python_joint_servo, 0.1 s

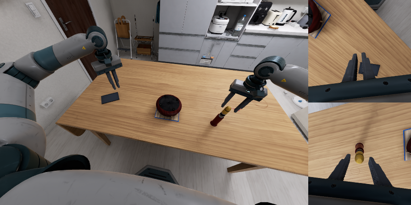R joints 78 58 -77 111 -95 95 -107, 560 -341 967, 1 0 -100, 36 93 0, 56. L joints 79 58 -67 115 -90 104 -74, 536 332 1029, 0 0 -100, -76 65 0, 13. Torso joints 727. Base. Camera 130 15 1447, 61 13 -78, 20 -98 0
right.servo_j([1.368, 1.010, -1.339, 1.937, -1.664, 1.657, -1.863])
right.gripper.move(0.056)
left.servo_j([1.371, 1.005, -1.169, 2.009, -1.575, 1.824, -1.288])
left.gripper.move(0.013)
torso.move(0.727)
base.move(0.000, 0.000, 0.000)

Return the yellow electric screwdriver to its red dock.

right.servo_j([1.431, 1.008, -1.301, 1.975, -1.592, 1.738, -1.583])
